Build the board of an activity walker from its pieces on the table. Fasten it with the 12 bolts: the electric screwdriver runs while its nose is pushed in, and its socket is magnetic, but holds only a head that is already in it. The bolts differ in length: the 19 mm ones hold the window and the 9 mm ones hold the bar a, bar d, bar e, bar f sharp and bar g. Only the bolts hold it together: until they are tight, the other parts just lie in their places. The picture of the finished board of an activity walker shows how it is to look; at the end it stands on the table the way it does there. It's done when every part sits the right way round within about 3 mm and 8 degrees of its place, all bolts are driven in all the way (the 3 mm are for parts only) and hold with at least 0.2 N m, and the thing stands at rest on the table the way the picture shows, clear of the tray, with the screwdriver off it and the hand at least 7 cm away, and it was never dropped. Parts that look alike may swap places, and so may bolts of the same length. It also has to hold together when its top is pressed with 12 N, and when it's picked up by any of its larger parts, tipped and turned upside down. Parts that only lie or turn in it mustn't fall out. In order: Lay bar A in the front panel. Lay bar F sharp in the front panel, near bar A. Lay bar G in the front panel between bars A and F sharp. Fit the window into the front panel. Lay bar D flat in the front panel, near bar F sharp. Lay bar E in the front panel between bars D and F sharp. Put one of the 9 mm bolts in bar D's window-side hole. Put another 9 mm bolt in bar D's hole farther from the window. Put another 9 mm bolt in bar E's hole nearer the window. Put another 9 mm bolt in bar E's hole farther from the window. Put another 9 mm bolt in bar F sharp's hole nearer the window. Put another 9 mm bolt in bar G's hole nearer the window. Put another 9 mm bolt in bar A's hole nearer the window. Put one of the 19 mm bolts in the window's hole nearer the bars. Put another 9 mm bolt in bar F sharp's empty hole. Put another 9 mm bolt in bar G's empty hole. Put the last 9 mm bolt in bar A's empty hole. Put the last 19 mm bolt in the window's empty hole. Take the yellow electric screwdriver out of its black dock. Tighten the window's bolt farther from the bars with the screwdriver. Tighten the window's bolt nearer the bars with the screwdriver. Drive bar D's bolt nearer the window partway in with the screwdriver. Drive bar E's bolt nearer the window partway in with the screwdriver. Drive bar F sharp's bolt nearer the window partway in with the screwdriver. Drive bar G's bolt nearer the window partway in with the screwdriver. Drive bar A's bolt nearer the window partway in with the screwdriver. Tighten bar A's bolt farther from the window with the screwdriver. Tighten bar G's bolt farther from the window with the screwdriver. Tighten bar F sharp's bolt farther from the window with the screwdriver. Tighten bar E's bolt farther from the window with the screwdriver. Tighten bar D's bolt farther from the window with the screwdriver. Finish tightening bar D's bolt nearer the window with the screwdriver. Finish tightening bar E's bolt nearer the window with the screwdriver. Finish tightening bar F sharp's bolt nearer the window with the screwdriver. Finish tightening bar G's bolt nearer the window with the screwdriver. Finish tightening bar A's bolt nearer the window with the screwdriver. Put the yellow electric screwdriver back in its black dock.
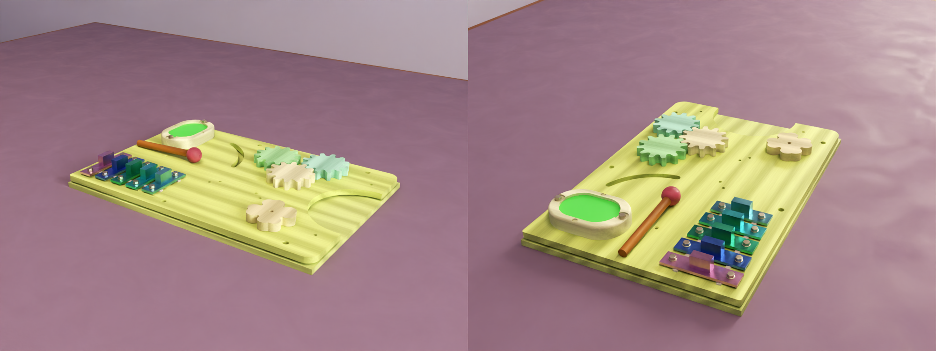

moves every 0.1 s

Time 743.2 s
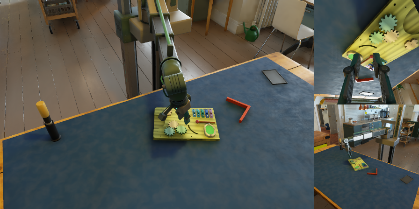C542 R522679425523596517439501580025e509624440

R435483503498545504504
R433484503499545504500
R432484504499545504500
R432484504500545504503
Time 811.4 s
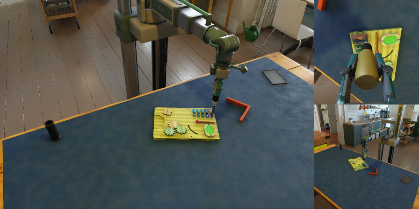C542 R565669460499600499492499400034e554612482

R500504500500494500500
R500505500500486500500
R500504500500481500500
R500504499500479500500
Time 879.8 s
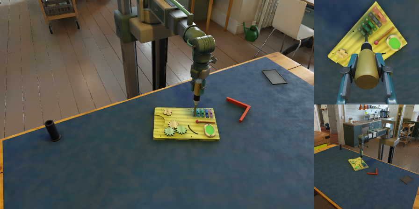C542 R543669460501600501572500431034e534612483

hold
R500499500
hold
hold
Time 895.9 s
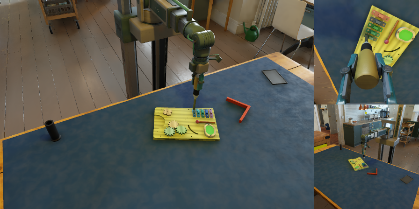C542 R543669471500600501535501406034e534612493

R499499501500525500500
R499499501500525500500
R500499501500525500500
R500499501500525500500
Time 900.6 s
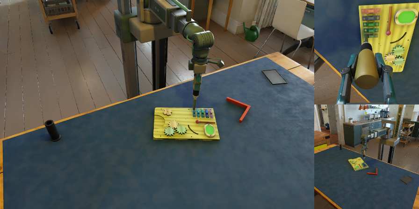C542 R543670471501600501499501400034e534612493

R501503499500479500500
R501503499500479500500
R501503500500478500500
R500503500500478500500
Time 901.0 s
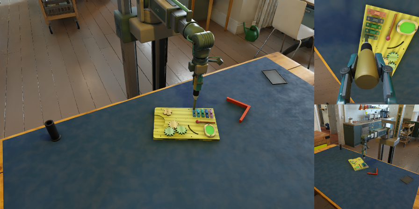C542 R543670471500600501524501403034e534613493

R500503500500478500500
R501503499500478500500
R501503499500478500500
R501503499500478501500
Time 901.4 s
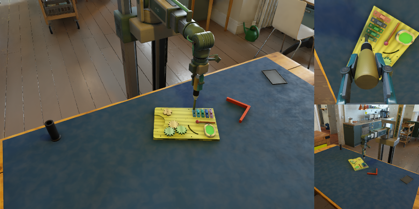C542 R543670470500600501548501412034e534613493

R501503499500479500500
R501503500500479500500
R501503500500480500500
R501503500500486500500
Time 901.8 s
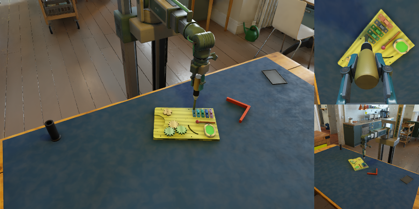C542 R543670470500600501568501426034e535613493

R501503500500492500500
R500503500
hold
R500503500
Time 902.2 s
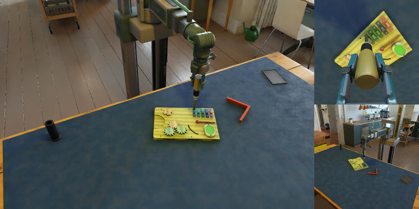C542 R543670470500600501572501431034e535613493

hold
hold
hold
R500503500
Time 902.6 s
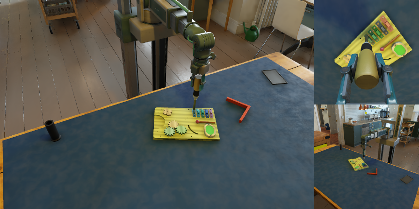C542 R543670470500600501572501431034e535613493

hold
hold
R500504500
hold
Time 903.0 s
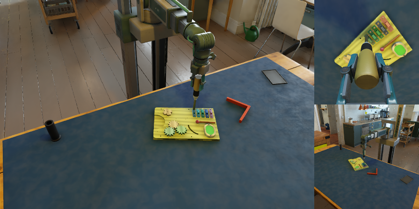C542 R543671470500600501572501431034e535613493

hold
hold
hold
hold
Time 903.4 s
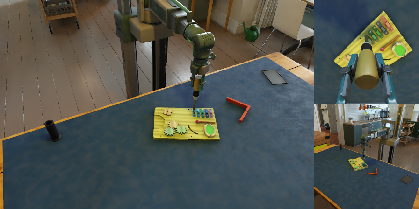C542 R543671470500600501573500431034e535613493

hold
hold
hold
hold
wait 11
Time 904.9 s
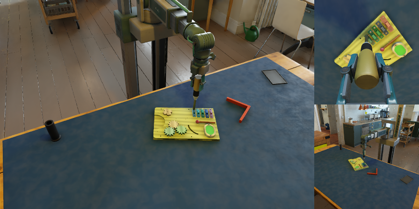C542 R543671470500600501573501431034e535613493

hold
hold
hold
hold
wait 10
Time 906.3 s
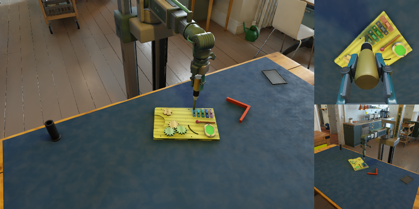C542 R543671470500600501573501431034e535613493

hold
hold
hold
hold
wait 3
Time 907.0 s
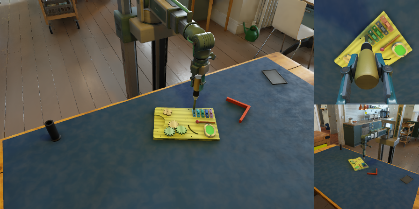C542 R543671470500600501573501431034e535613493

hold
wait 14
R501502500
R500501500
R501500500
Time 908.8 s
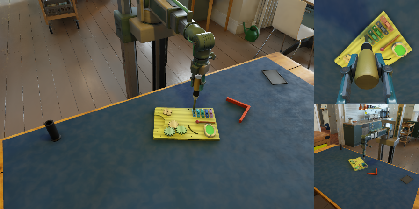C542 R543670470500600501573501431034e535613493

R501499500500500501500
R503498498501501502500
R507499495503501505500
R511500490506500507500
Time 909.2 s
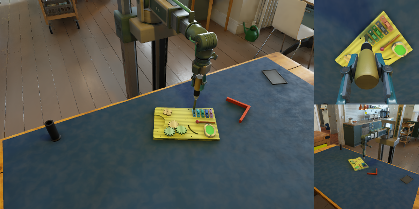C542 R545670469497600503572504431034e536613492

R514501487508500509500
R515502485510500510500
R515502485510500510500
R515503485510500511500
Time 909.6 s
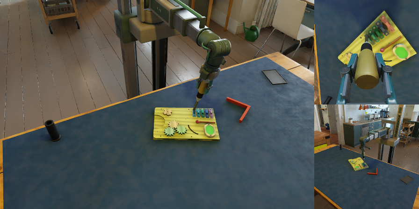C542 R550671464485598515571521432034e547614480

R515504486509500511500
R514505487509500510500
R513504488508500509500
R510502490507500507500
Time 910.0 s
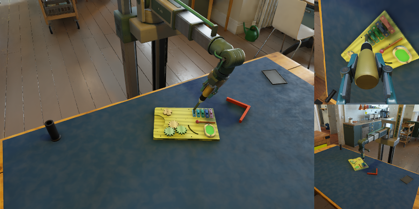C542 R555672460474593525567536435034e558618469

R506497494
R501490500500500500500
R496483507495500495500
R491479513490500491500
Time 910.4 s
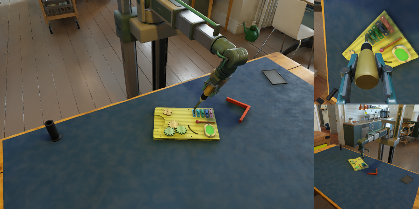C542 R555669460475594525567535435034e560616467

R488479518487500487500
R486482521486500485500
R486487522485500484500
R487491519487500486500
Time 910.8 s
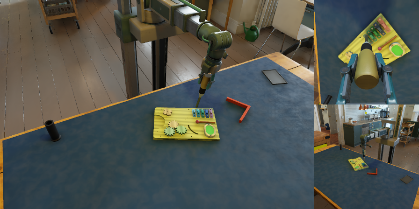C542 R550664467492599508571511431034e547608483

R490495515489500489500
R493497509493500493500
R497499505
hold
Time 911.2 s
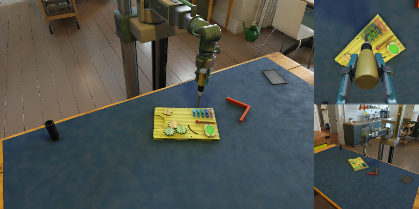C542 R548663470500600500572500431034e539607493

hold
R500499500
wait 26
R501501501
R501502501
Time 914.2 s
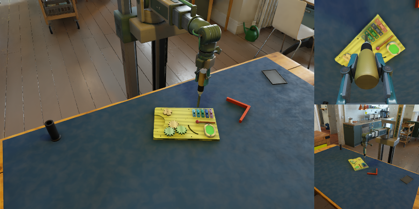C542 R548663470500600500572500431034e539607493

R502503502
R501503502
R501503502499500499500
R500504501
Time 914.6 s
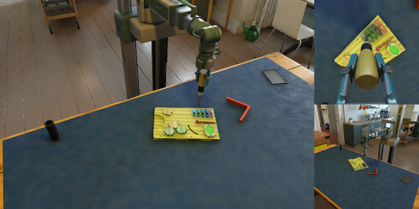C542 R549664471500600499572499431034e539608494

R501506501
R501507502
R502506502
R501505501
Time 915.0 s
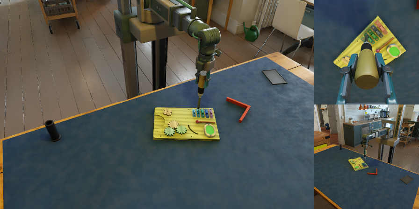C542 R549667471500600499572499431034e539610495

R501504501
R500503500
R500503500
R500502500500504500500
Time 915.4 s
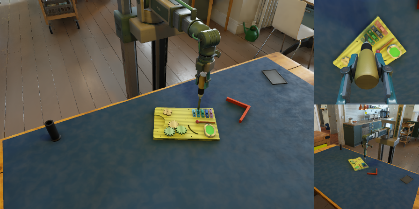C542 R549668471500600499572499430034e539611495

R499501500500511500500
R499500500500519500500
R498500501500523500500
R499499501500525500500
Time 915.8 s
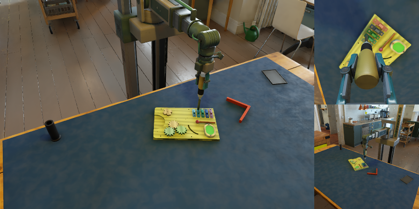C542 R549669471500600499556499417034e539612495

R499499501500525500500
R500499501500525500500
R500499501500525500500
R500499501500525500500
